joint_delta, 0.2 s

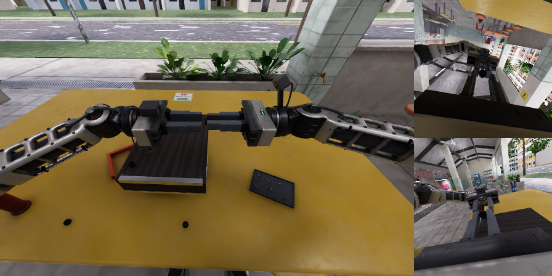R joints 69 58 -81 120 -10 28 -93, 368 -12 291, 0 100 0, 100 0 0, 17. L joints 46 55 -52 120 -37 36 -71, 369 23 290, 1 -100 0, 100 1 0, 28. Torso joints 370. Base. Head 0 45. Camera 121 0 486, 71 0 -71, 0 -100 0

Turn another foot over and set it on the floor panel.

R500500500500500500500496 L510489487502486486512500 B500500500 E501500
